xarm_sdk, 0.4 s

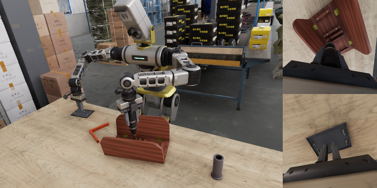R 331 -413 803, 0 0 -100, 2 -100 0, 14. L 490 180 957, 0 0 -100, -88 48 0, 38. Base. Camera 1087 664 1462, -74 -52 -43, -53 84 -10
right.set_servo_cartesian([331.4, -412.8, 802.9, -180.0, 0.0, 1.2])
right.set_gripper_position(105)
left.set_servo_cartesian([490.3, 179.6, 957.4, -179.9, -0.2, -118.7])
left.set_gripper_position(290)
base.move(0.0, 0.0, 0.0)

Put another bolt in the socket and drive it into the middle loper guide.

right.set_servo_cartesian([331.3, -412.8, 803.2, -180.0, -0.1, 1.2])
left.set_servo_cartesian([489.7, 179.4, 954.1, -179.8, -0.2, -118.7])
left.set_gripper_position(0)
